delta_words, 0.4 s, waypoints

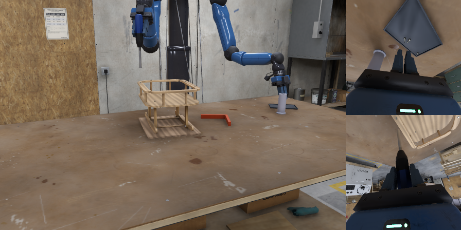R -146 -6 1338, -9 79 -61, 99 -1 -15, 36. L 621 344 1625, 14 94 -30, 91 0 42, 10. Base. Camera 406, 0 26 96, 100 0 0

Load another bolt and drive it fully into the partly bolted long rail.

R right 1 up 1 tipaway 0 close 36 L right 1 down 24 tipnear 1 ccw 9 B500500500
